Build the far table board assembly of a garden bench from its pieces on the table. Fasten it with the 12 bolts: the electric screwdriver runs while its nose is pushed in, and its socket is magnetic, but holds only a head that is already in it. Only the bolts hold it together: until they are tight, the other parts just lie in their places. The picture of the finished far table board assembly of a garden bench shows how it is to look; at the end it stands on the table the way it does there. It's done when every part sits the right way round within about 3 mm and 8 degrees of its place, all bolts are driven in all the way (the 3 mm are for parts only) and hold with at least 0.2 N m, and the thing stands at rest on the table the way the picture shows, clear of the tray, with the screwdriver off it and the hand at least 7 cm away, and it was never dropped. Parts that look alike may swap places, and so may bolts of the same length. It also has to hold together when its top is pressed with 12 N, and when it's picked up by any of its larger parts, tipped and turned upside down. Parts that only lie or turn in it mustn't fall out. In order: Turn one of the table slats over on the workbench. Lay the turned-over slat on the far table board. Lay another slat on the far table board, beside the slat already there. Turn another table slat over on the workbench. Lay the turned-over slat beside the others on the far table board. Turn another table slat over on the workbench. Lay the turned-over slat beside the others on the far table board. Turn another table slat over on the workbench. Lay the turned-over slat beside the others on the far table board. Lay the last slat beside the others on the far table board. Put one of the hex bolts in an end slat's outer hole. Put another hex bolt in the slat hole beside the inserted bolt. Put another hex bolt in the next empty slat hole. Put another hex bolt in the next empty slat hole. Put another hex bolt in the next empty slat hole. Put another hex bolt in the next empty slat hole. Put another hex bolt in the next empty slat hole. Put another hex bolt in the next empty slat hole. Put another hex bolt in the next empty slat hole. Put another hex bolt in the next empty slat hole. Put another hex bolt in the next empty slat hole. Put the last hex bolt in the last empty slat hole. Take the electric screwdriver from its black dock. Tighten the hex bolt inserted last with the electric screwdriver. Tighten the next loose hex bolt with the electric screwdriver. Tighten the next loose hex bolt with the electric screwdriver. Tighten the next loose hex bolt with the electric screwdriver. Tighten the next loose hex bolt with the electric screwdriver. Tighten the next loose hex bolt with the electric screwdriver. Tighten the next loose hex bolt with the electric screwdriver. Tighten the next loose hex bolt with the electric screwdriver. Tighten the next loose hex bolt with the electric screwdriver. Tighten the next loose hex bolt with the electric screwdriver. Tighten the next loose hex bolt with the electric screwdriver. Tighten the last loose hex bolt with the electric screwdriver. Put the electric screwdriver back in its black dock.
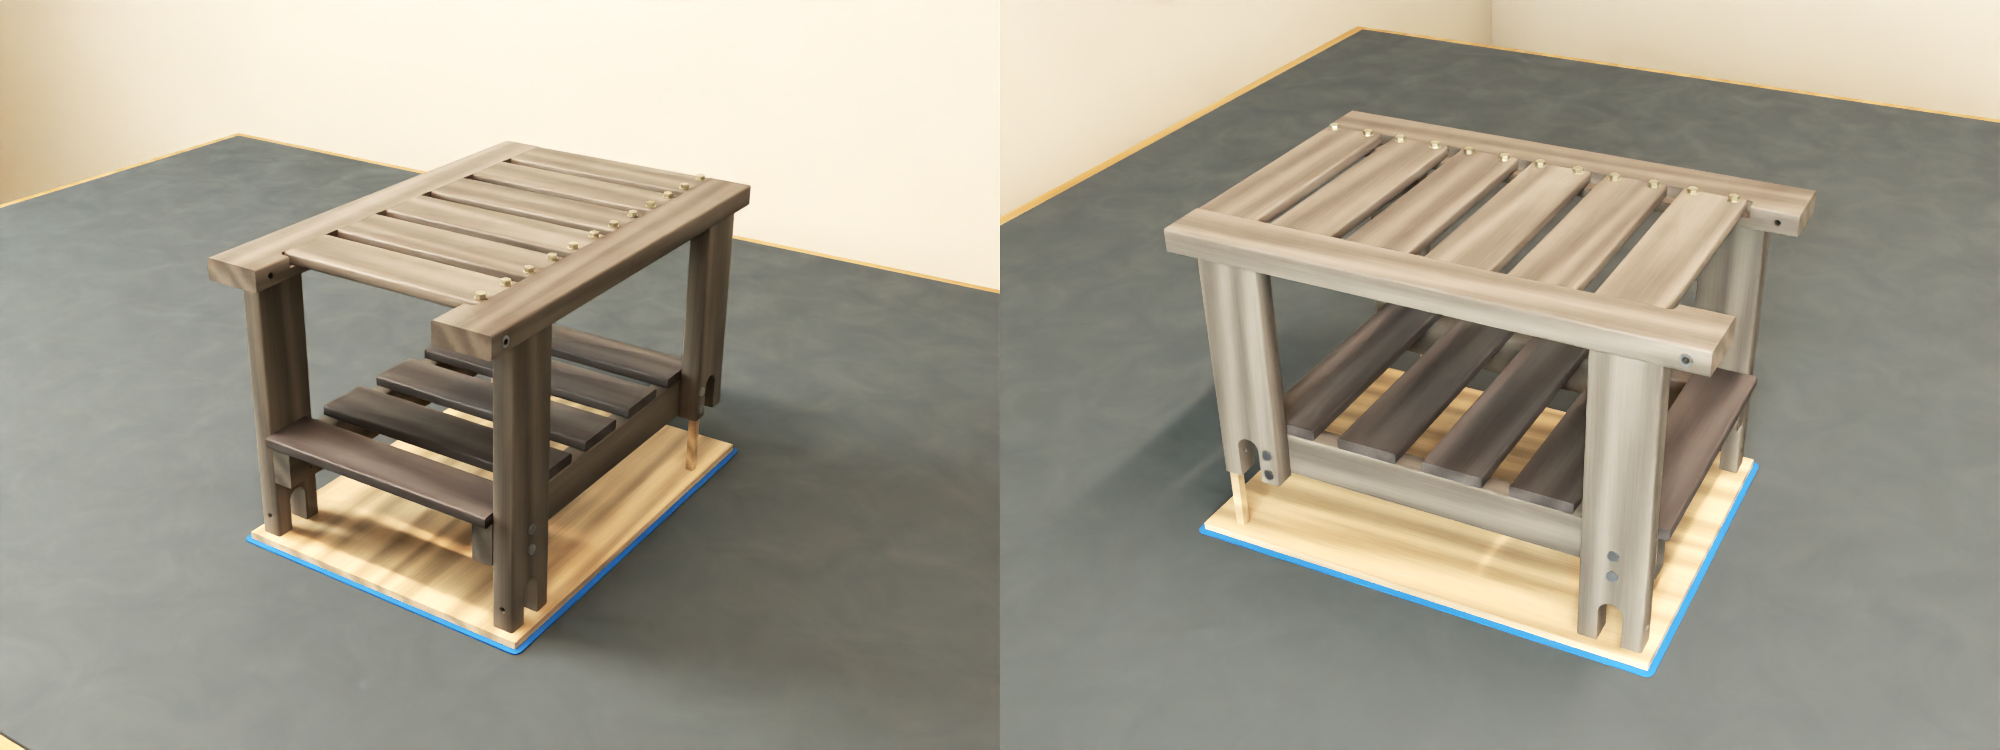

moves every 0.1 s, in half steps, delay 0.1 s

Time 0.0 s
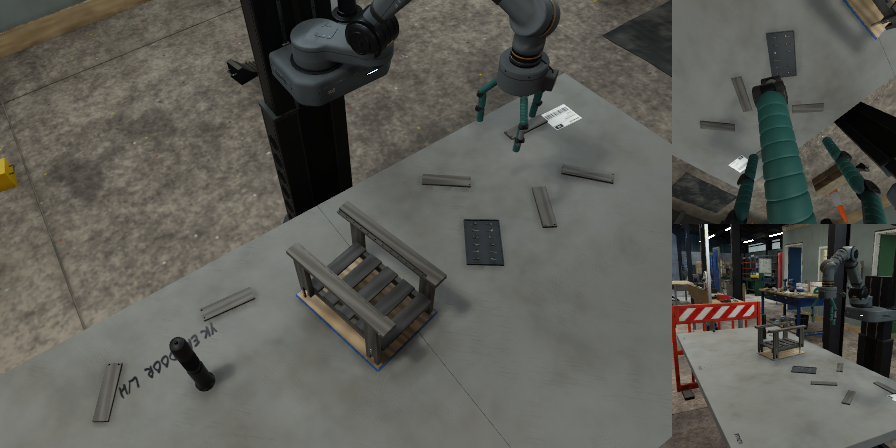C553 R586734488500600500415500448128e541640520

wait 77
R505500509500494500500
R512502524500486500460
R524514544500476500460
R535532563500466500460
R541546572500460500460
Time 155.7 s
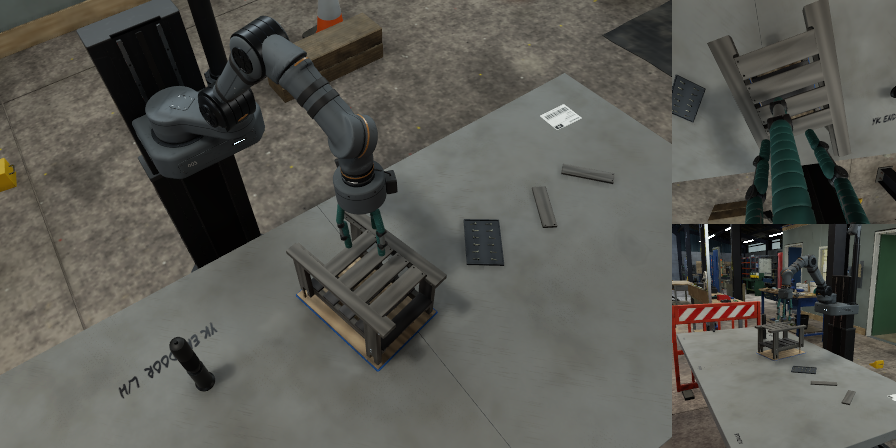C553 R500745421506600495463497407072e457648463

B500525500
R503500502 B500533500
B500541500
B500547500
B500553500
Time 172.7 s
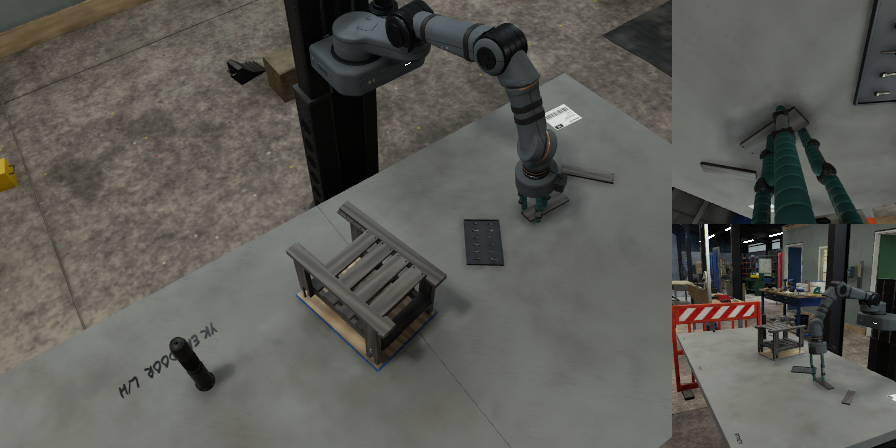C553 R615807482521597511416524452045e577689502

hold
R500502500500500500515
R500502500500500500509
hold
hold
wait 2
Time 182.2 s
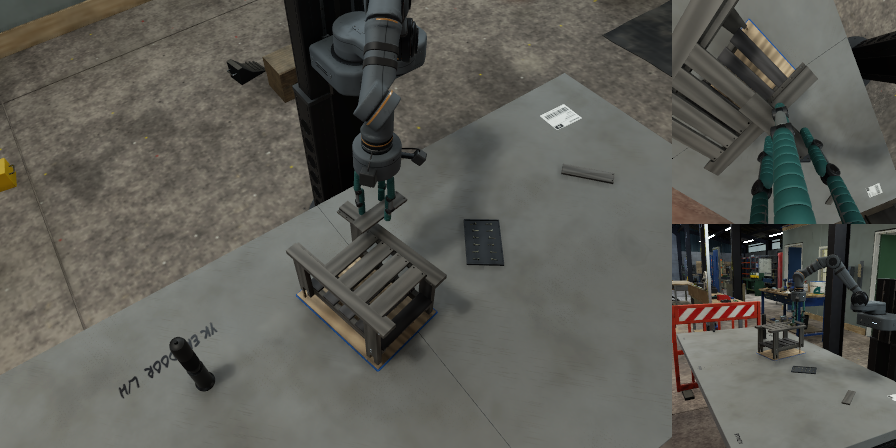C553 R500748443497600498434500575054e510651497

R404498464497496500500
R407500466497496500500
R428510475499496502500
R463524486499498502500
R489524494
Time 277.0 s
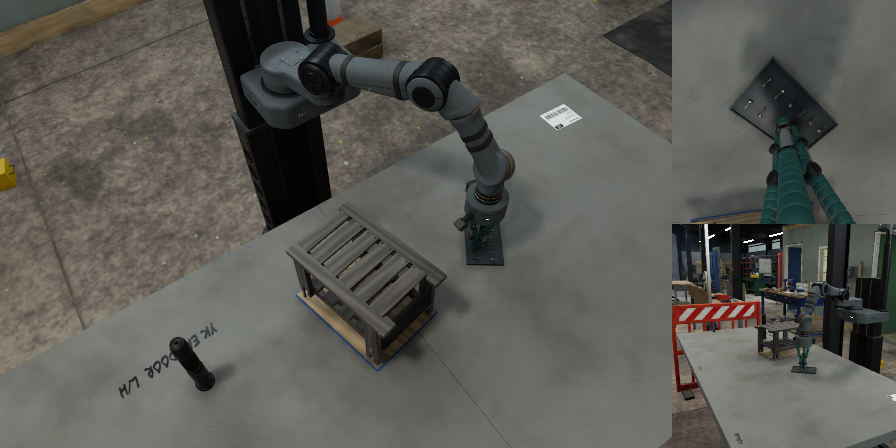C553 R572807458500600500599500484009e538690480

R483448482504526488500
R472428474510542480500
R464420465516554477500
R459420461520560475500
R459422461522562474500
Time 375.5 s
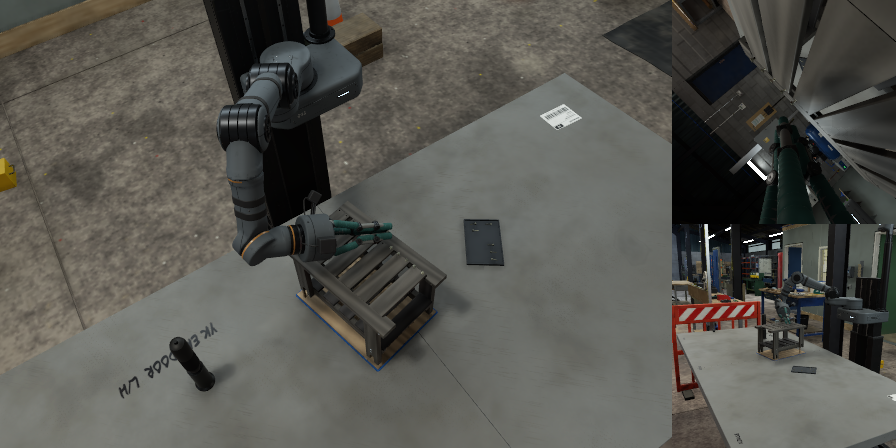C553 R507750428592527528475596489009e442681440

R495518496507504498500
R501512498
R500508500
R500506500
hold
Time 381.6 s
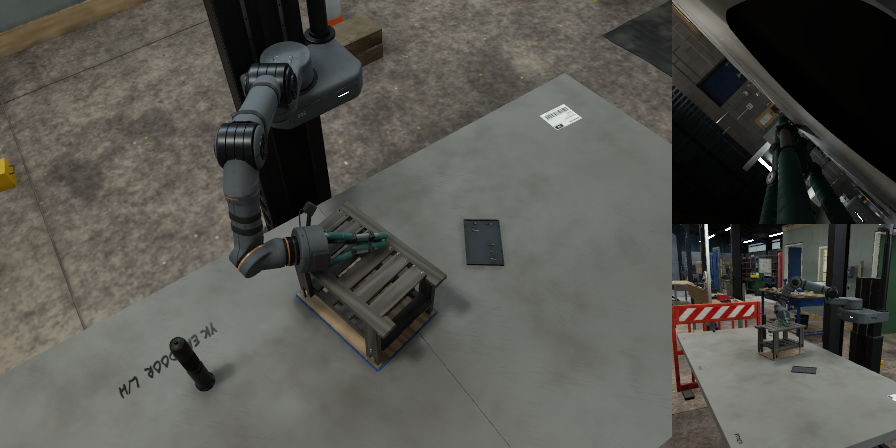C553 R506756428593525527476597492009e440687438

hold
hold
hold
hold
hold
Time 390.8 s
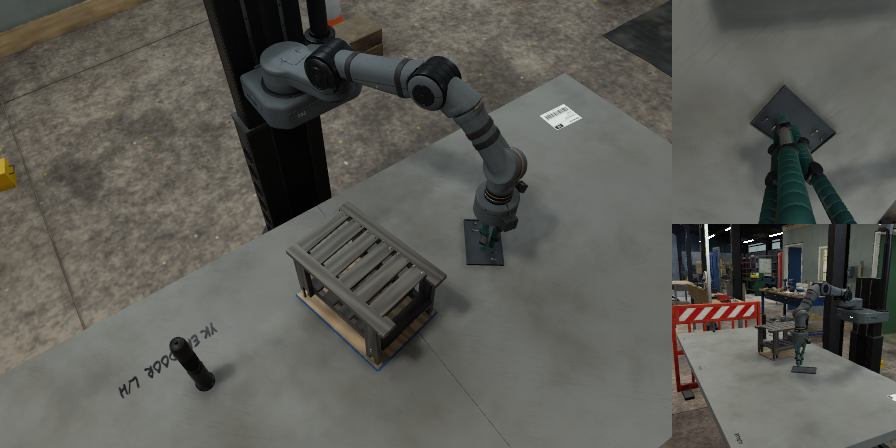C553 R576800452500600500401500517013e539690480

R521512522499500489500
R528518526498500486500
R524522521499500489500
R514520511499500492500
R506516505
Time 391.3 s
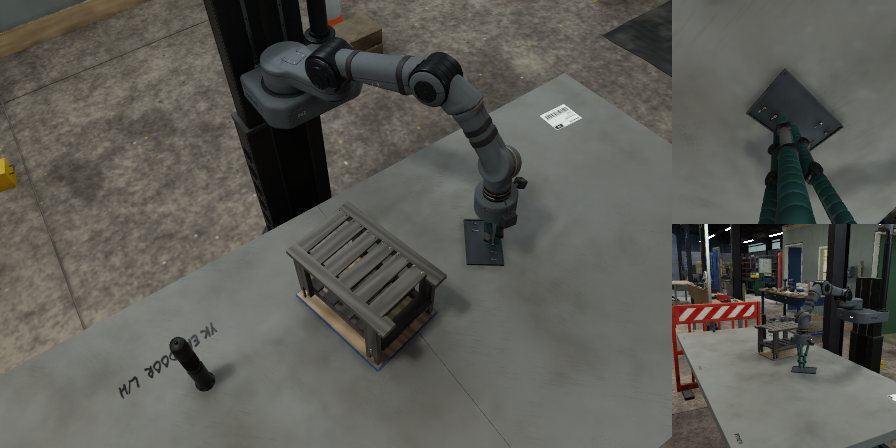C553 R581805457509600499402509517013e540690482

R500514503
R500512500
hold
R500502500
R500502500500500500494
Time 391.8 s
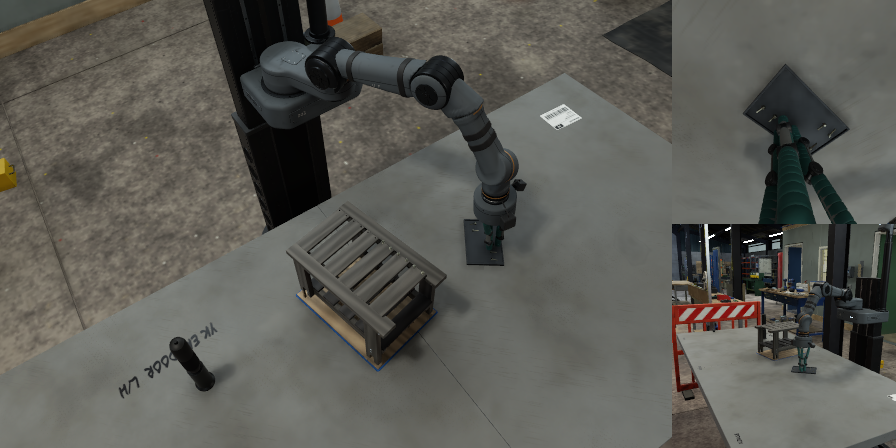C553 R581807457511599499402511517013e540691482

hold
hold
hold
R500502500500500500497
hold
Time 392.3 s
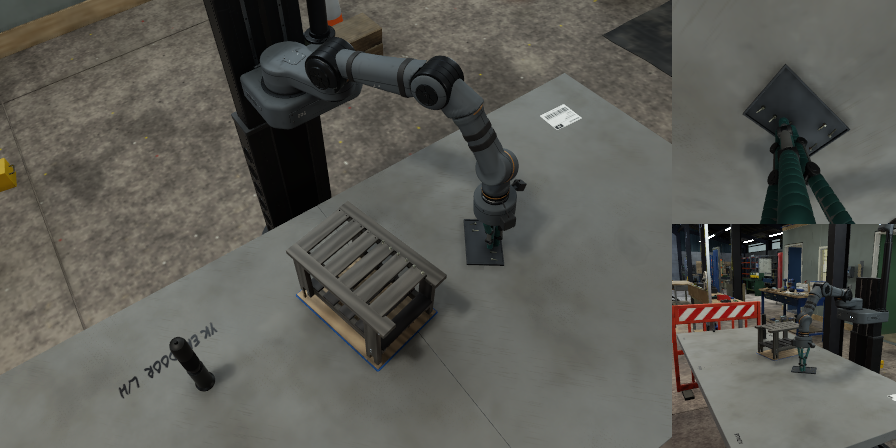C553 R581807457511599499402511517005e540691482

hold
R497500500
R493500499
R488500499
R486500499
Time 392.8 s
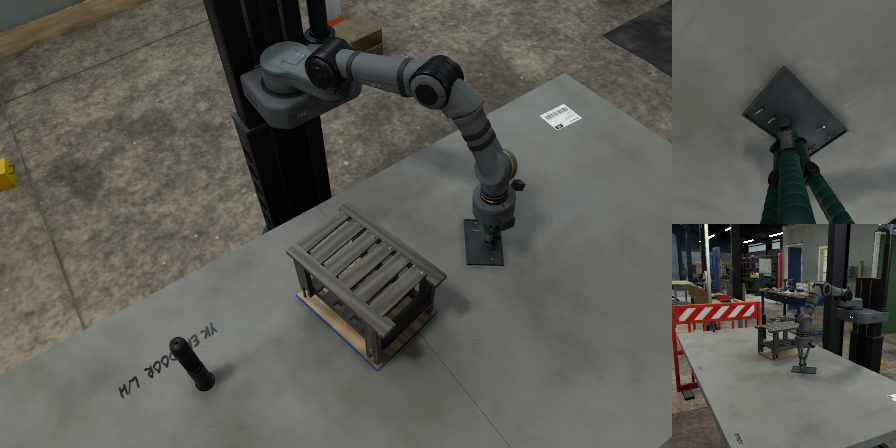C553 R580807457511599499402511517005e540691481

R486500499
R490500500
R496500499
R498500499500500500507
hold
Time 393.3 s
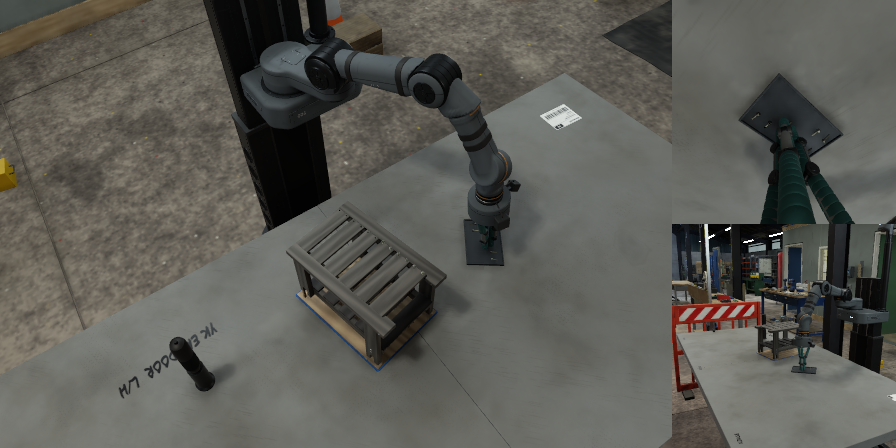C553 R578807457511599499402511517008e539689481

hold
hold
hold
R500500500
R498496499
R491484493501500506500
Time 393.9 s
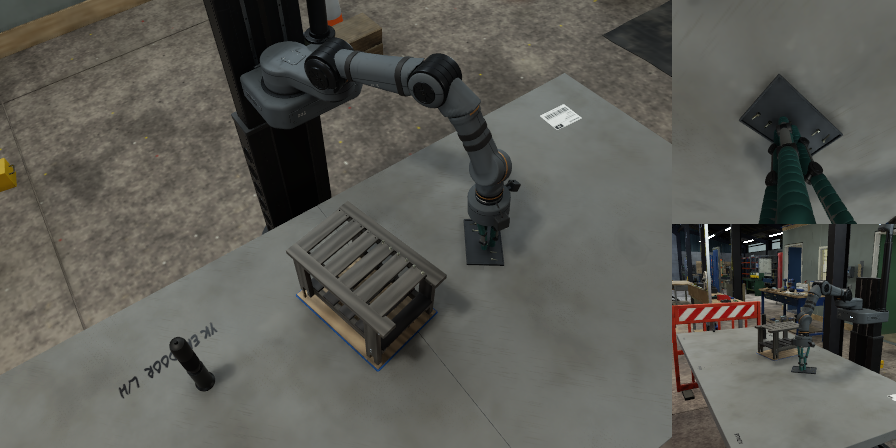C553 R578807457511599499402511517013e539689481

R481470483503500510500
R474468478500500513500
R471474475502500514500
R481486485501500511500
R492496494
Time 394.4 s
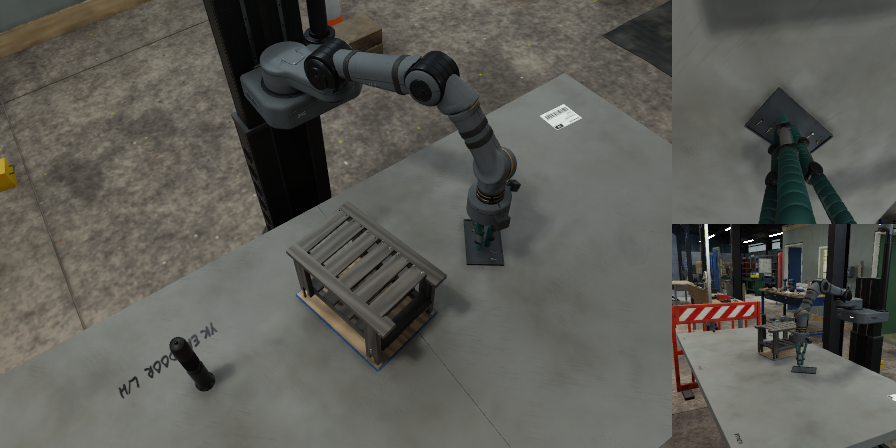C553 R572800452501600500401501517013e537687479

hold
hold
hold
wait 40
R502500501500500500504
R512506507
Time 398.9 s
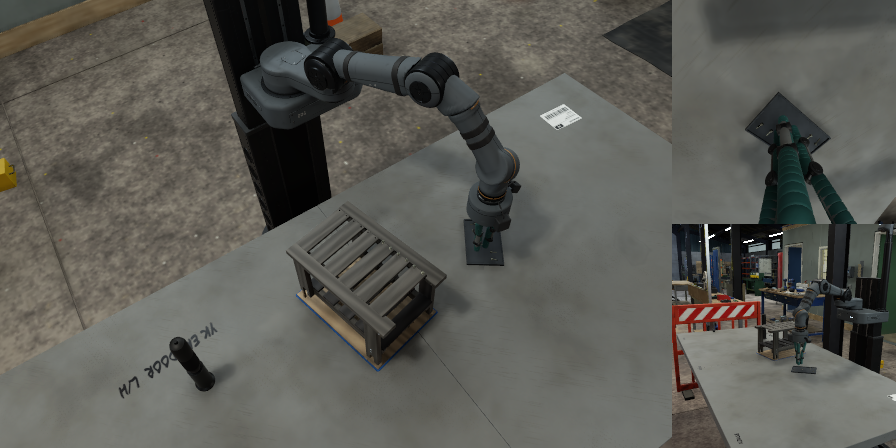C553 R572800452500600500401500517013e537687479

R526512515
R535516520
R537518518500502500500
R526518512
R512518507
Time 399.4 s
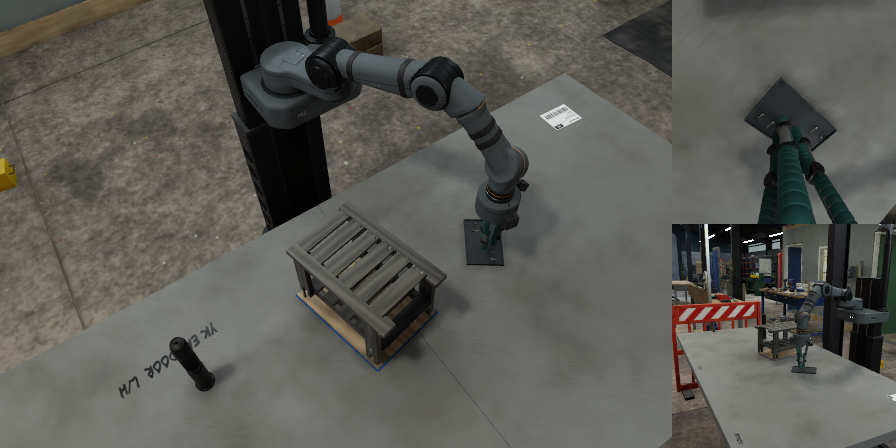C553 R579804456500600501402500517017e542694483

R504516501
R501512498
R500510500
R500508500
hold
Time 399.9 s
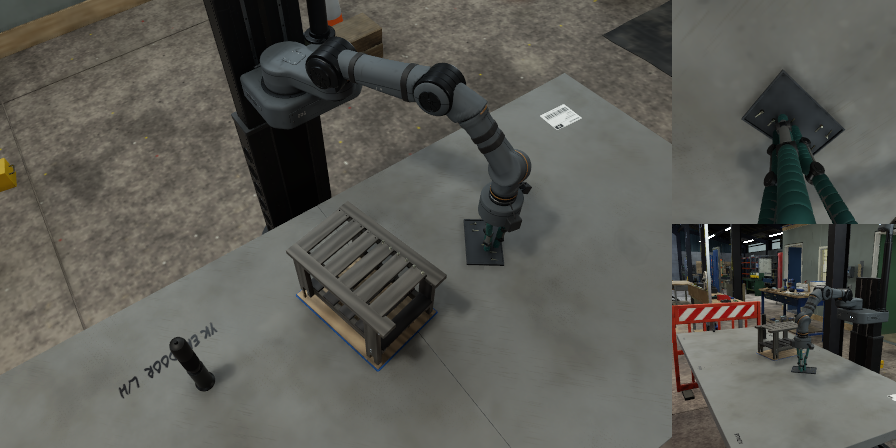C553 R580807456500600500402500518017e542697483

hold
R500502500500500500492
hold
hold
hold
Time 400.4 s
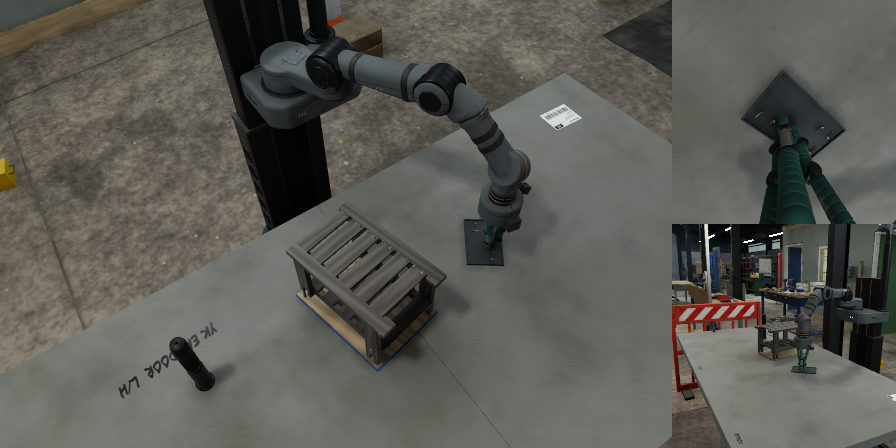C553 R580808456500600500402500518010e542697483

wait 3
R500502500500500500503
hold
hold
R498502499500500500495
hold
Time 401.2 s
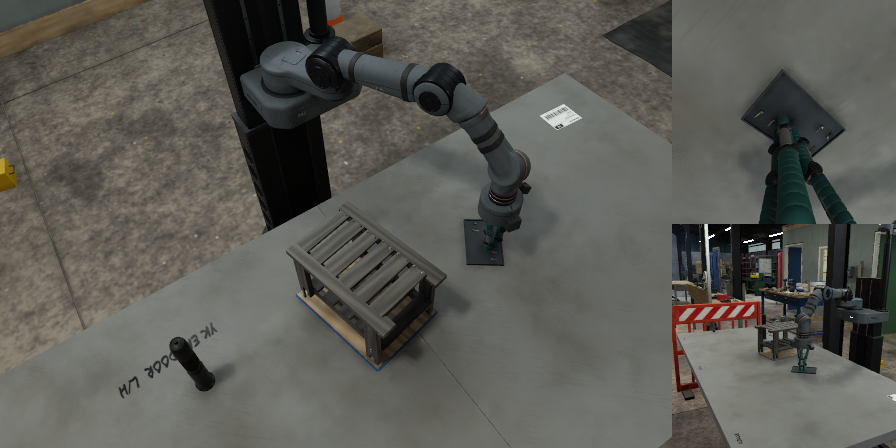C553 R580808457500600500402500518012e542697483

hold
hold
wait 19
R498494499501500498500
R491476498501498496500
R478454493503496490500
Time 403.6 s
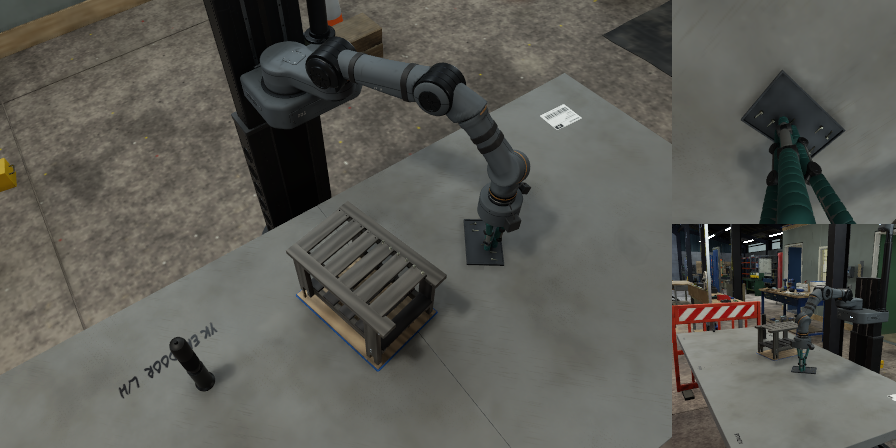C553 R579807456501600500402501517009e541694482

R461434488506494482500
R449424484508492476500
R442422480508490473500
R439422481508488471500
R436422481509488469500
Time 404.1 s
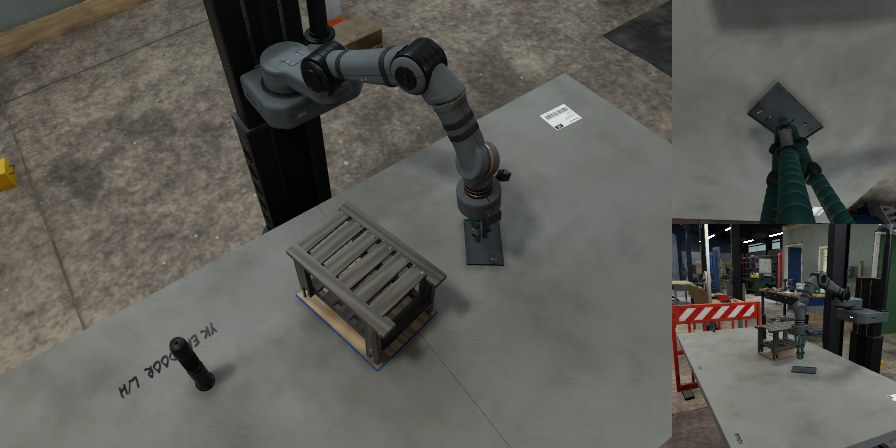C553 R568788452520598505403520511009e522669474

R435424480509488469500
R433426479507488468500
R432428480507488465500
R429432481508488463500
R426436475508488461500
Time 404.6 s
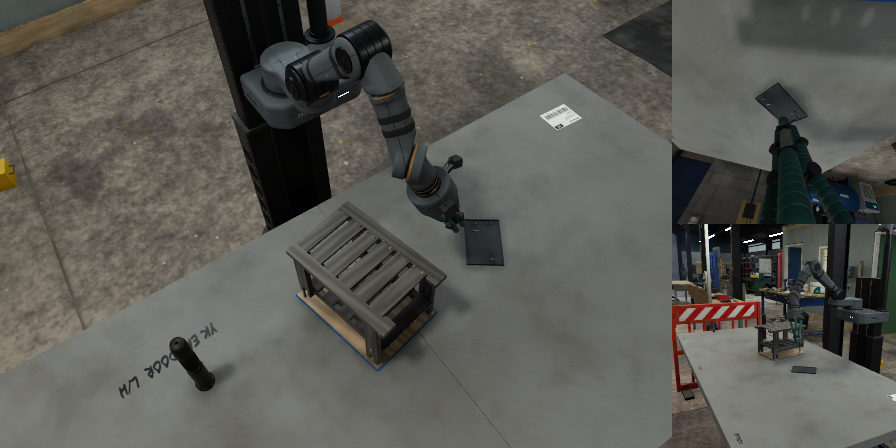C553 R550768447548587513412548503009e493656466

R420442473505488458500
R417450474504488455500
R415456472504488455500
R409464470504488452500
R408472469502488451500
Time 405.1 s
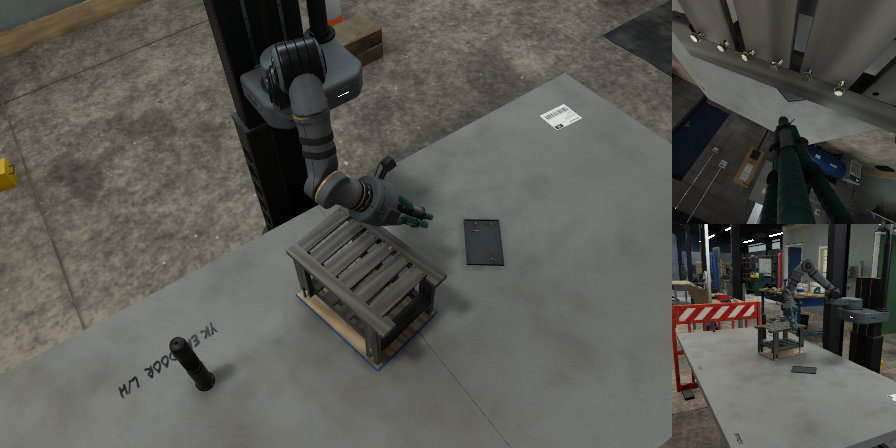C553 R527755440575563521436577496009e463660453

R406478471501490450500
R406480471499492452500
R420488476499494459500
R448506485501496473500
R478518493501498486500
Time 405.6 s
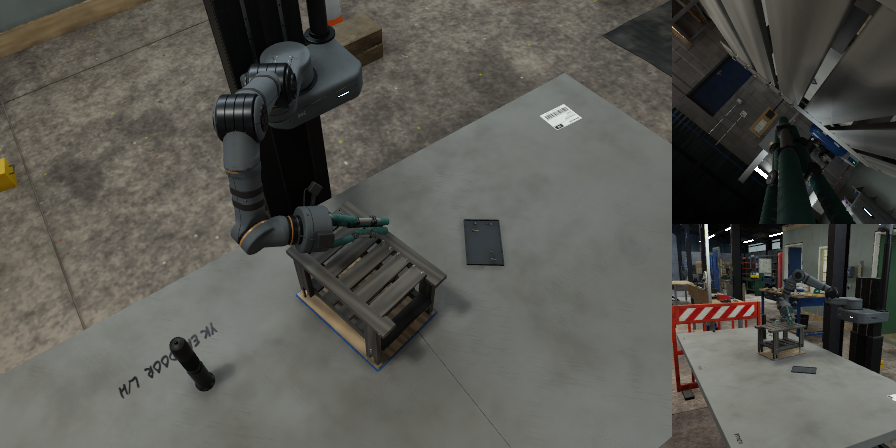C553 R504750432592530527472596492009e439679441

R494518498
R500510500
R500506500
R500504500
hold
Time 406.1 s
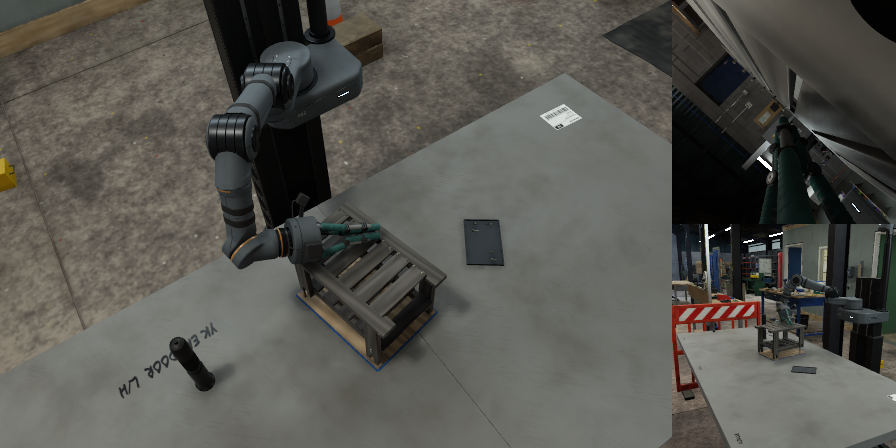C553 R502753432593526528475597492009e437683440

hold
R500500500
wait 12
R498502499
R498504499
R498506499
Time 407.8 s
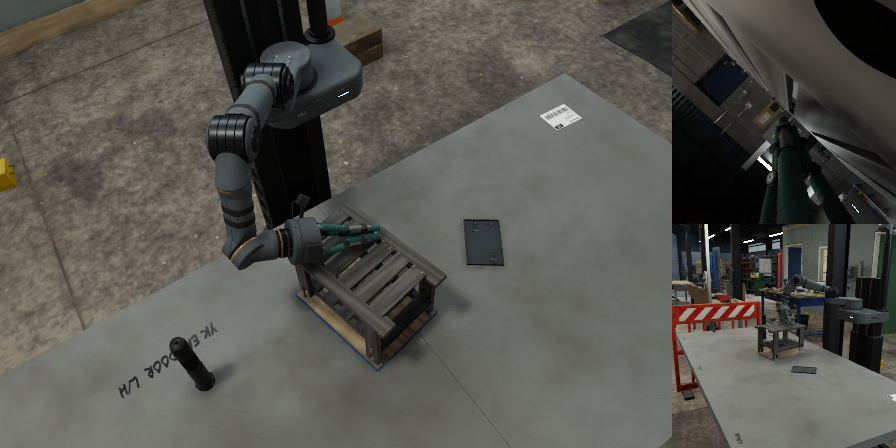C553 R502754432593526528475597492009e437683440

R501506498
R501504498
R500504500
R500506500
R500506500
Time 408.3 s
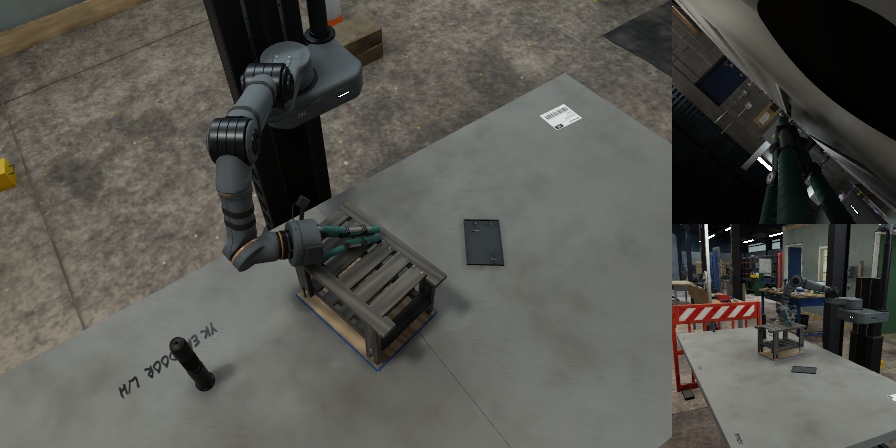C553 R502755432593526528475597492009e437684439

R500504500
hold
hold
hold
hold
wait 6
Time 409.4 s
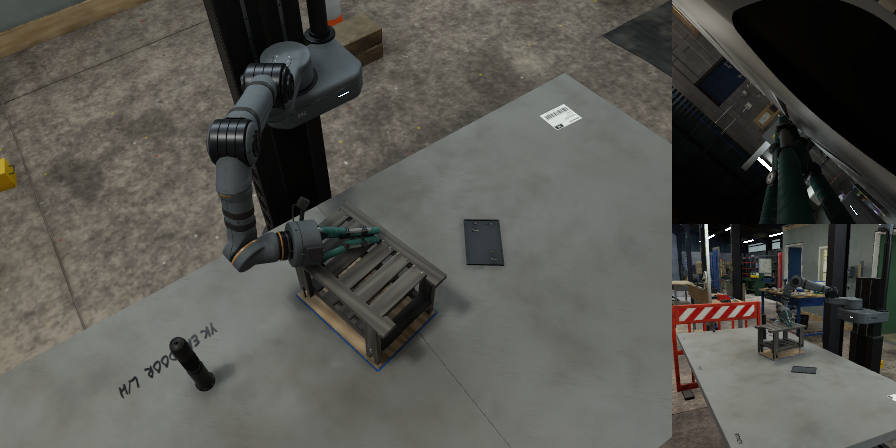C553 R502756432593526528475597492009e437685439

hold
hold
R500500500501500498505
hold
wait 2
R500500500
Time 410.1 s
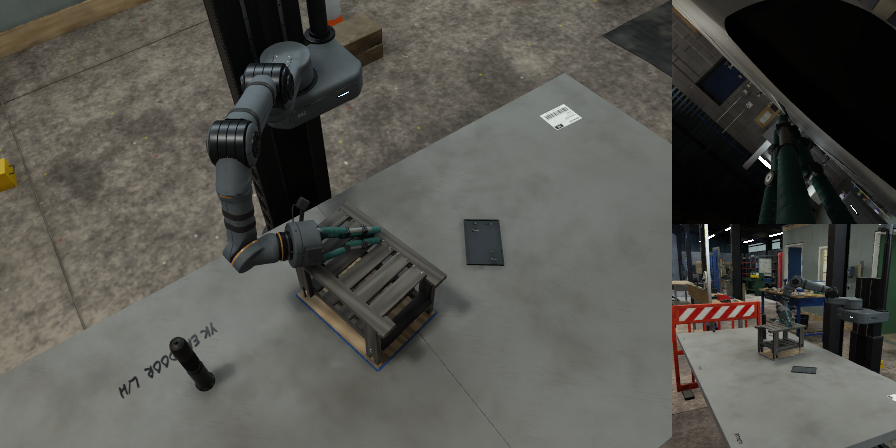C553 R502756431593525528476597493014e437685439

hold
hold
hold
hold
hold
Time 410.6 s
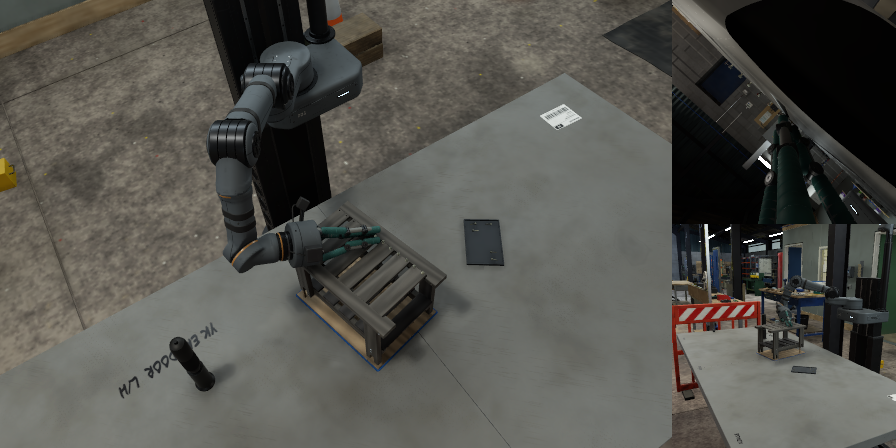C553 R502756431593525528476597493014e437685439

hold
hold
hold
hold
hold
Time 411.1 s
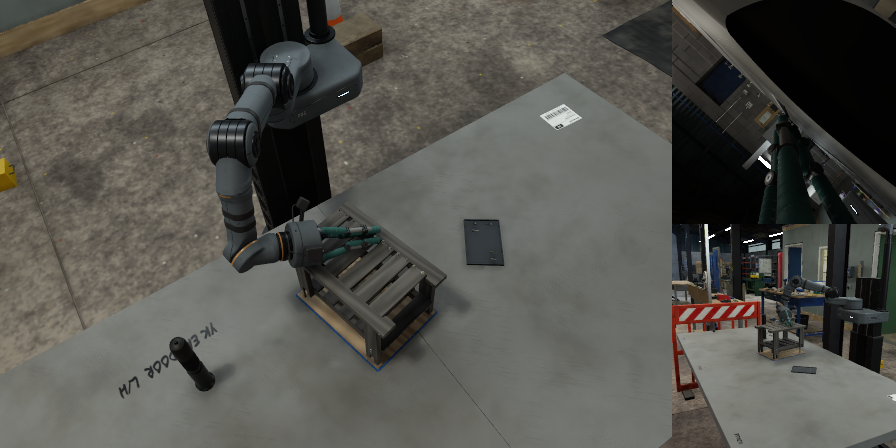C553 R502756431593525528476597493014e437685439

hold
hold
hold
hold
hold
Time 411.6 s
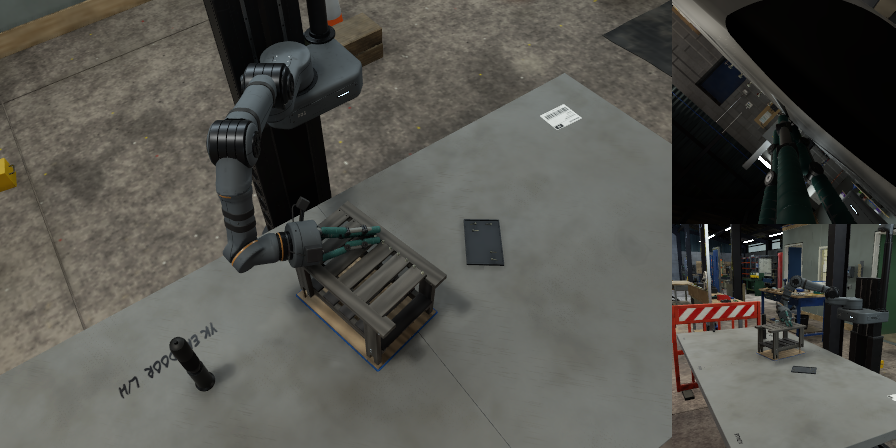C553 R502756431593525528476597493014e437685439

hold
hold
hold
hold
hold
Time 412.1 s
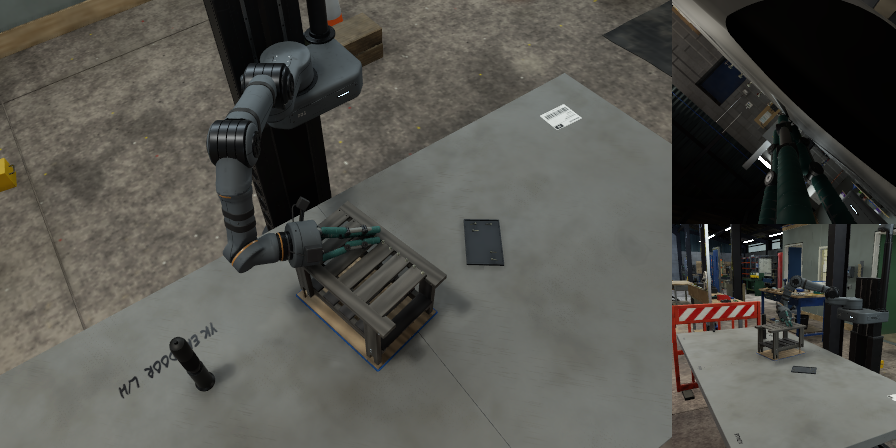C553 R502756431593525528476597493014e437685439

hold
hold
hold
hold
hold
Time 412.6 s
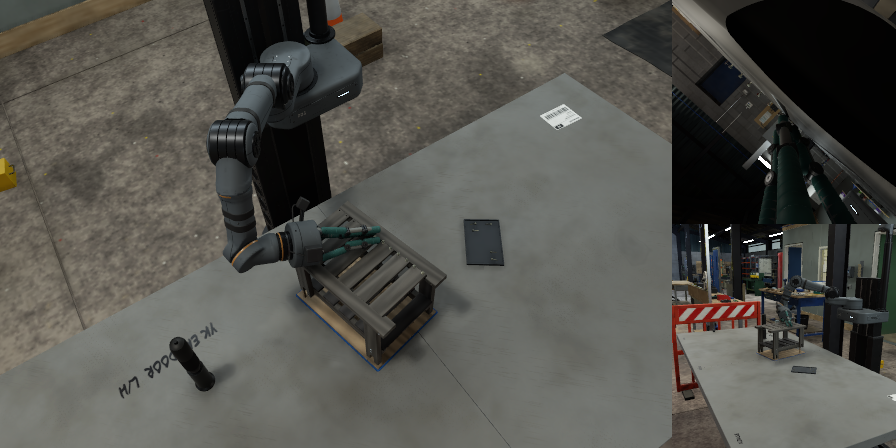C553 R502756431593525528476597493014e437685439

hold
hold
hold
hold
hold
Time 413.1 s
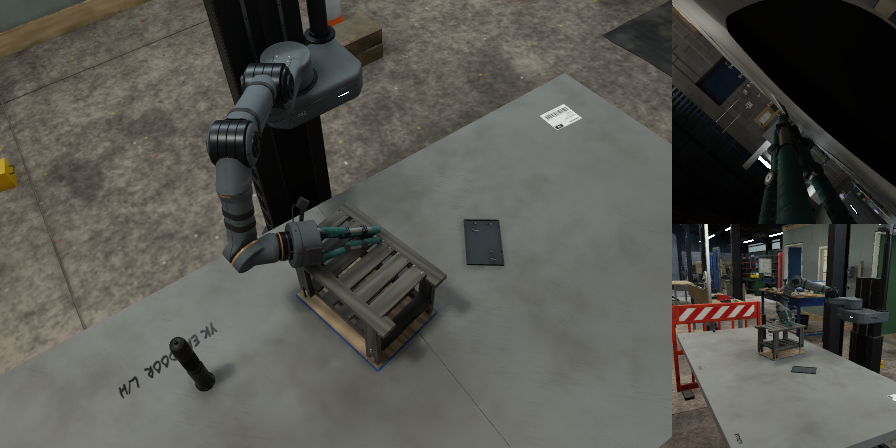C553 R502756431593525528476597493014e437685439

hold
hold
hold
hold
hold
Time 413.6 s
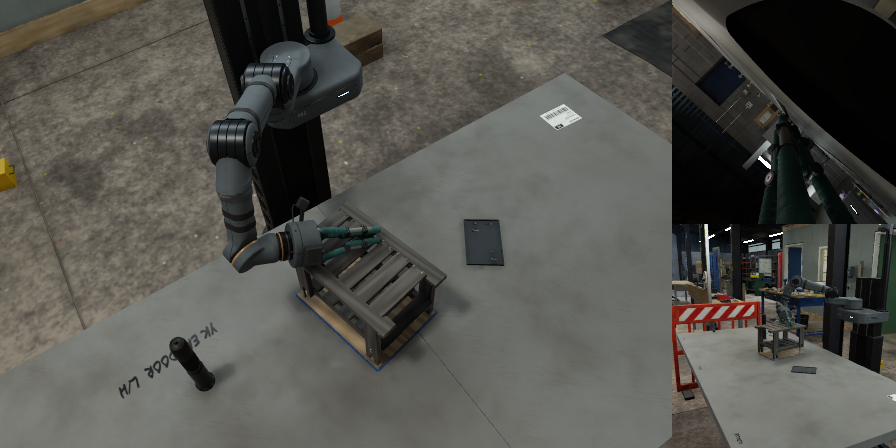C553 R502756431593525528476597493014e437685439

hold
hold
hold
hold
hold
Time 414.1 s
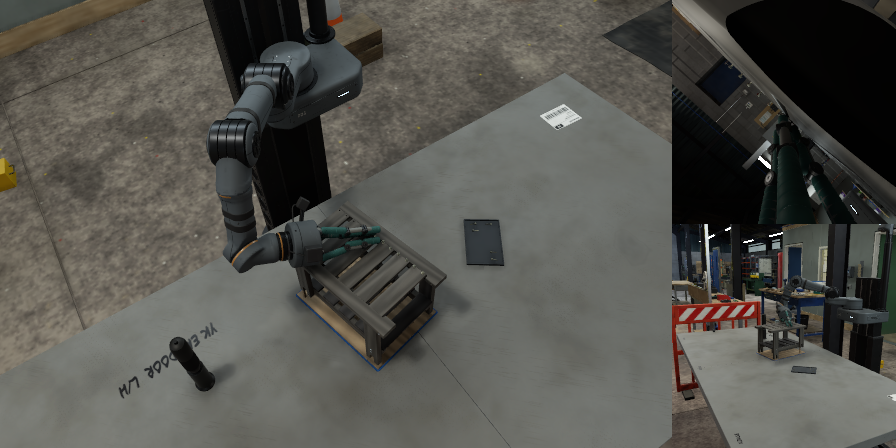C553 R502756431593525528476597493014e437685439

hold
R500498500
R497494500
R497482500
R498466499
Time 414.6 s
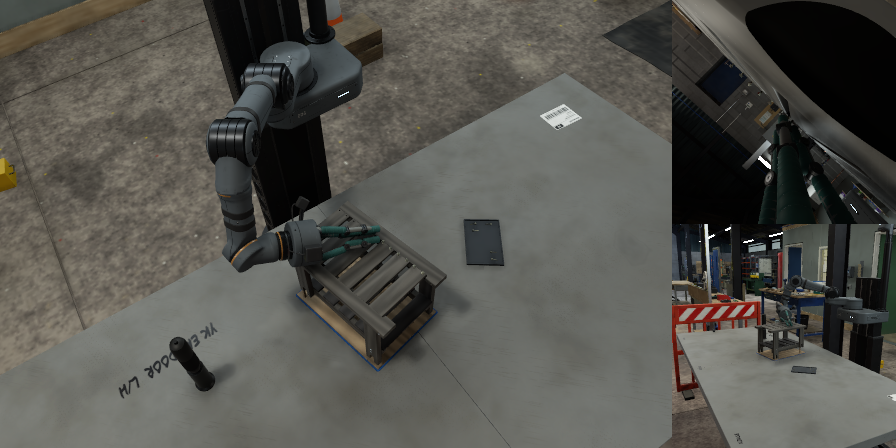C553 R502754431593525528476597493014e437684440

R515466504483496502503
R543486513458488508503
R567500519441480510503
R575504520435474513496
R571504519435472513500
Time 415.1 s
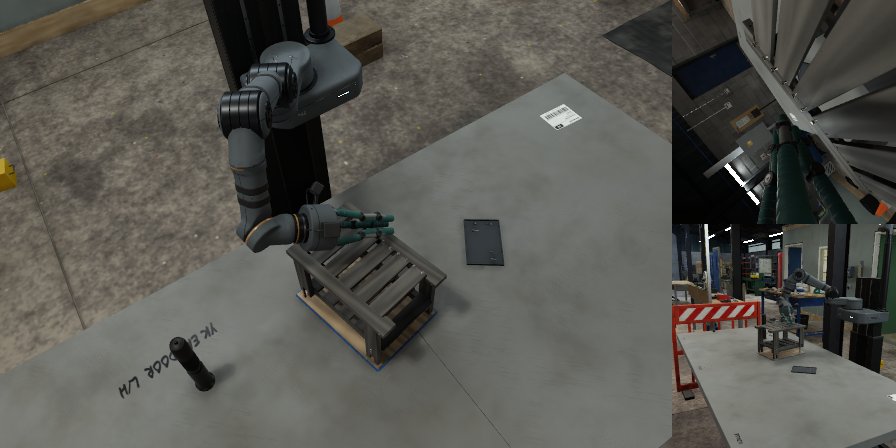C553 R514750435587542526473584454017e449669446

R570502521436468514500
R571504522438464515500
R571506522441462515500
R571512522443460514500
R570518521445458516500
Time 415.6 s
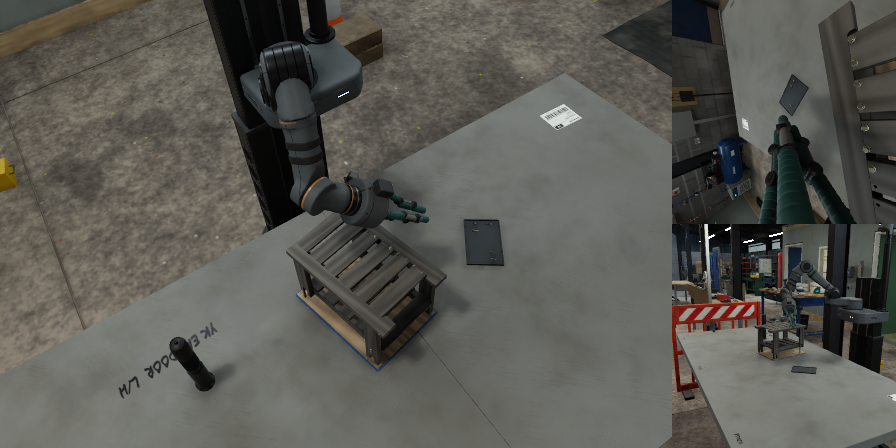C553 R533752441572566522489541409013e470656458

R571526522448454518500
R571534522450452519500
R570542521453450519500
R570548521455446519500
R568556520458444521500
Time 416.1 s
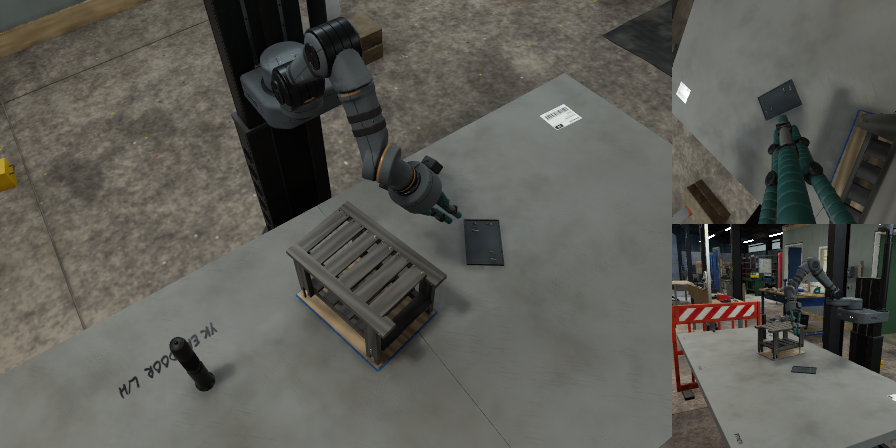C553 R552762447550585516532499405013e493655468

R571564519460444522500
R573570521464442523500
R571574519467442523500
R569576518472440524500
R567576519475440526500
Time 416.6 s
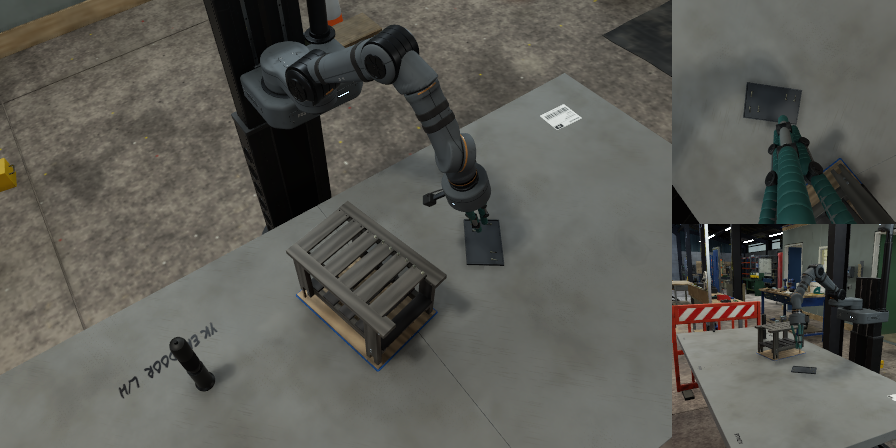C553 R572781452524597508579485440013e521669474

R562576518478442526500
R561576516482444524500
R549568512487454520500
R529552508491468515500
R513534503494484508500
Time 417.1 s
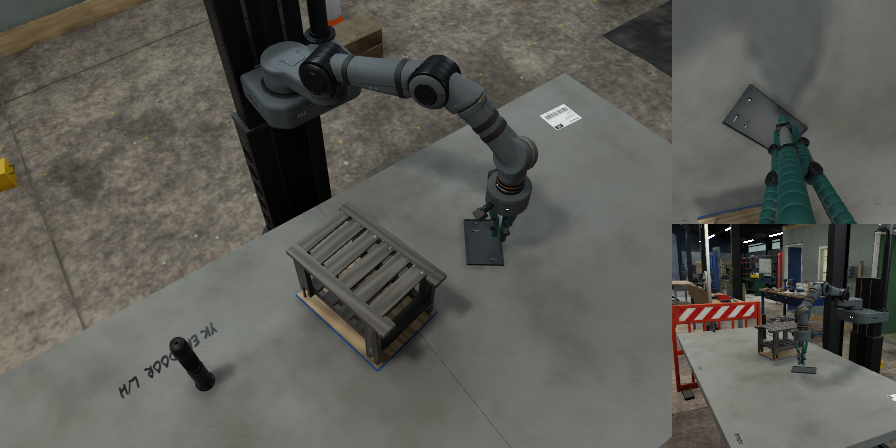C553 R586799456502600500599498484013e541694482

hold
R498504499500500500500
hold
hold
hold
hold
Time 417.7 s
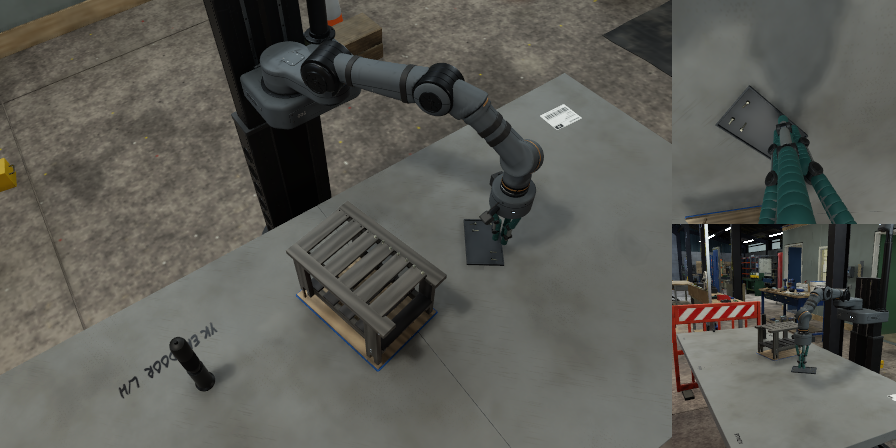C553 R586800457501600500599499486013e542697483

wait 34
R496502495500498500500
R484508485500494500500
R473514476502492501500
R470518474502492501500
R476520479502492501500
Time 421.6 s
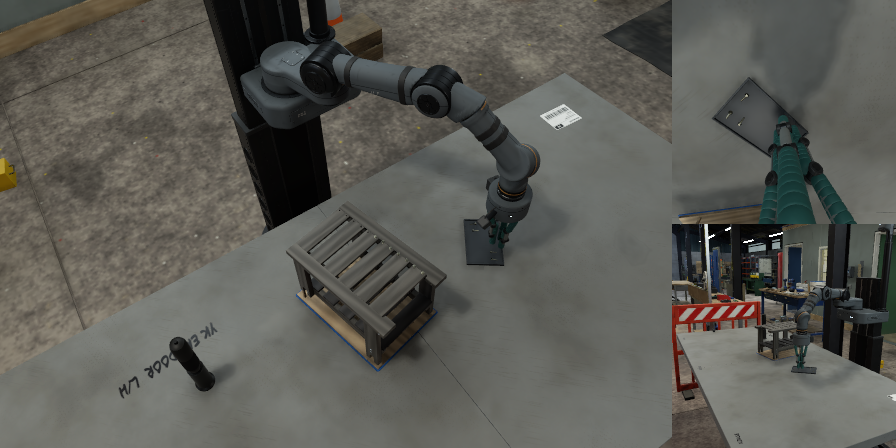C553 R582802453500600500600500490013e540698480

R486520489
R495516496
R500512500
R499510502
R496506502
